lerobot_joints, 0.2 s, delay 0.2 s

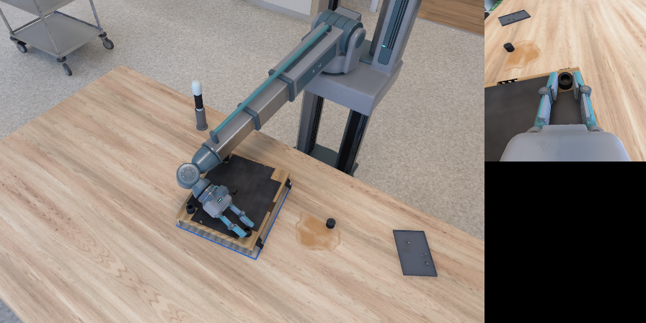R joints 7 78 141 144 64 -92 76, 770 112 82, -1 91 -42, 100 1 0, 26. Torso joints 605. Base. Camera 1215 450 1032, -52 -40 -76, -59 80 -2
{"j1.pos": 7.4, "j2.pos": 77.9, "j3.pos": 141.3, "j4.pos": 143.8, "j5.pos": 63.9, "j6.pos": -91.9, "j7.pos": 75.6, "grip.pos": 27, "t1.pos": 605.0, "forward.pos": 0.0, "left.pos": 0.0, "turn_left.pos": 0.0}

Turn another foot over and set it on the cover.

{"j1.pos": 7.5, "j2.pos": 77.9, "j3.pos": 141.4, "j4.pos": 144.0, "j5.pos": 63.9, "j6.pos": -91.9, "j7.pos": 75.5, "grip.pos": 43, "t1.pos": 605.0, "forward.pos": 0.0, "left.pos": 0.1, "turn_left.pos": 0.0}
